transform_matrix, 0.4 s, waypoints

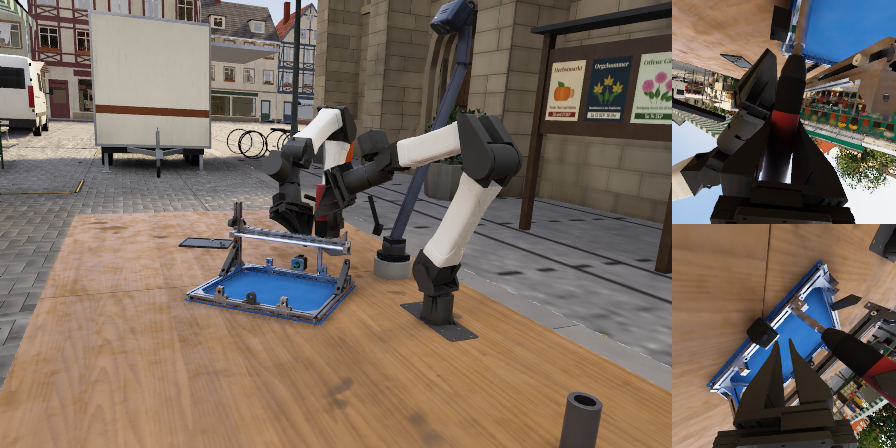R 228 -54 89, 9 56 -82, -38 78 49, 13. L 213 3 174, 71 -55 -43, 62 79 1, 31. Camera 655 1112 408, -39 -90 -21, -92 39 5
right matrix: -0.919 -0.384 0.088 0.228 -0.272 0.780 0.564 -0.054 -0.285 0.495 -0.821 0.089; gripper: 0.013
left matrix: -0.330 0.616 0.715 0.213 0.272 0.787 -0.554 0.003 -0.904 0.012 -0.427 0.174; gripper: 0.031

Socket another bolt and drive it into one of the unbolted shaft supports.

right matrix: -0.920 -0.382 0.088 0.228 -0.271 0.781 0.563 -0.055 -0.284 0.495 -0.822 0.089; gripper: 0.014
left matrix: -0.328 0.618 0.715 0.213 0.273 0.786 -0.554 0.003 -0.904 0.014 -0.427 0.174; gripper: 0.021
